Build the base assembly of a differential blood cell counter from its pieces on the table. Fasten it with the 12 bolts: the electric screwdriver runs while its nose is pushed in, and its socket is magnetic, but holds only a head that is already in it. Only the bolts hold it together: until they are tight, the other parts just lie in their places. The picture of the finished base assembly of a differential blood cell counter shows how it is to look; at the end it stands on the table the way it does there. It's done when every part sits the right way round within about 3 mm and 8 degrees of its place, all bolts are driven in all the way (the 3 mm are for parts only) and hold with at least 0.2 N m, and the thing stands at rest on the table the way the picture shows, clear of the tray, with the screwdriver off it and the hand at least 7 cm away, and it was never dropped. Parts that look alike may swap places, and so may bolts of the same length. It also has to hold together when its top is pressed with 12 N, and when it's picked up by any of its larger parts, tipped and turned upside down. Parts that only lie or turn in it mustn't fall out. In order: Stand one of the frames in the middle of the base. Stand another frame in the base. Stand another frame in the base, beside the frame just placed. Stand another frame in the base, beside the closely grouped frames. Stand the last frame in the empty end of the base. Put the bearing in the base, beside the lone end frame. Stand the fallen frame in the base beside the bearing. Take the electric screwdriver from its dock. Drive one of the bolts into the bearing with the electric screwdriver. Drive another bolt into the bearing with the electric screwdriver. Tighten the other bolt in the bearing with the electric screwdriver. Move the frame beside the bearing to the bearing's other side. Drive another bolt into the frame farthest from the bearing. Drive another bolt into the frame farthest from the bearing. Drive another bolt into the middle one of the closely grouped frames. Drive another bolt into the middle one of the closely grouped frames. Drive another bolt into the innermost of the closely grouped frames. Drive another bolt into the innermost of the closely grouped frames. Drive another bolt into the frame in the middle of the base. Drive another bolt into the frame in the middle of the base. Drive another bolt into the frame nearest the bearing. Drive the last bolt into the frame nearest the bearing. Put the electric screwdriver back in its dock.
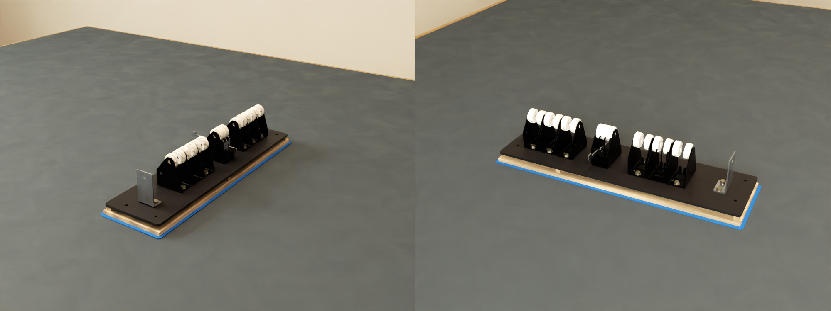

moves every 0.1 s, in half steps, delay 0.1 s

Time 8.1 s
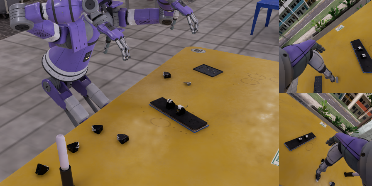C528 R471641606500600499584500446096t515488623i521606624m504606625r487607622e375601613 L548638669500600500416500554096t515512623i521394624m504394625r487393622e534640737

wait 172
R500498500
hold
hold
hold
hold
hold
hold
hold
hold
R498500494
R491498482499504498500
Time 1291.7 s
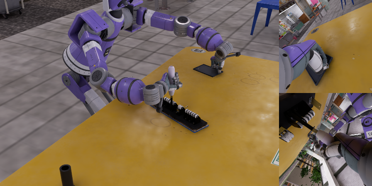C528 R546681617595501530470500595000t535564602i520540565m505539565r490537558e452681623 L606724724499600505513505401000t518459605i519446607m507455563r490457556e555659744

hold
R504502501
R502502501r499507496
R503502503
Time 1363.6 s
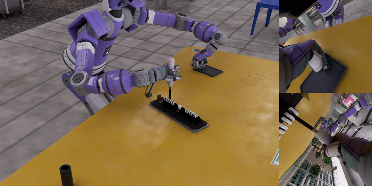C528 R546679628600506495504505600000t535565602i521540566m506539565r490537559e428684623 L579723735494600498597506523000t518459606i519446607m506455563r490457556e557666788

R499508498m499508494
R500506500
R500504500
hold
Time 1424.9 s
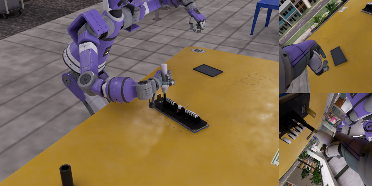C528 R538683628595502530470503595000t535565602i520540565m505539565r490537559e437685623 L578672754500600500426500568001t517465606i518441607m507456574r490460566e529644836

Rm501508494
hold
Ri501506493
hold
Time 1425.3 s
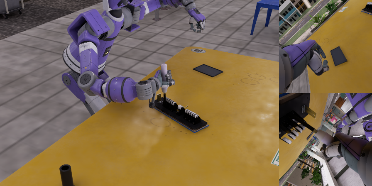C528 R538683628595502530470503595000t535565602i520540565m506539565r490537559e437685623 L578672754500600500426500568001t517465606i518441607m507456574r490460566e529644836

hold
Rm500508494
hold
hold
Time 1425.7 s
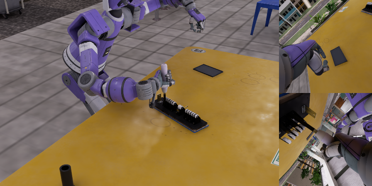C528 R538683628595502530470503595000t535565602i521540565m506539565r490537559e437685623 L578672754500600500426500568001t517465606i518441607m507456574r490460566e529644836

hold
hold
Ri500507493r499507494
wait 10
Ri501507494
hold
hold
hold
hold
Rm499508495
hold
hold
hold
hold
Ri502506493m501508494
hold
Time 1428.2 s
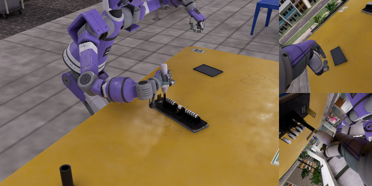C528 R538683628595502530470503595000t535565602i520540565m505539565r490537559e437685623 L578672754500600500426500568001t517465606i518441607m507456574r490460566e529644836

hold
hold
Rr500507494
Ri500507494m500508495
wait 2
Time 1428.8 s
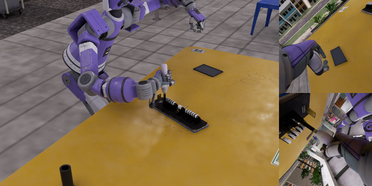C528 R538683628595502530470503595000t535565602i520540565m506539565r490537559e437685623 L578672754500600500426500568001t517465606i518441607m507456574r490460566e529644836

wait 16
Ri501506493m499508494r499507494
hold
hold
hold
Rm500508495
hold
hold
hold
Rm501508495
hold
hold
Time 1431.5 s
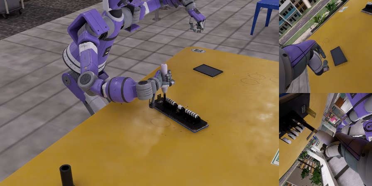C528 R538683628595502530470503595000t535565602i520540565m506539565r490537559e437685623 L578672754500600500426500568001t517465606i518441607m507456574r490460566e529644836

hold
Ri500507494
hold
hold
hold
Rr500507494
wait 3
R501506502m500508494
R501492502i501506493
R500474500
R498450499
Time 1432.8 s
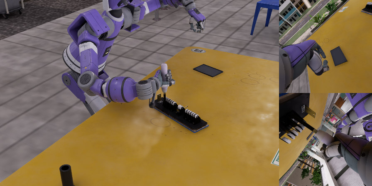C528 R538682628595503530470504595000t535565602i520540565m506539565r490537559e437685623 L578672754500600500426500568001t517465606i518441607m507456574r490460566e529644836

R497430497
R497434497
R498454499m499508495r499507494
R499476498
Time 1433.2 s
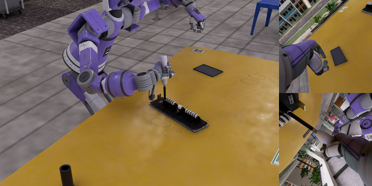C528 R538669627595501530470503595000t535565602i520540565m506539565r491537558e437681621 L578672754500600500426500568001t517465606i518441607m507456574r490460566e529644836

R500490500
hold
hold
hold
hold
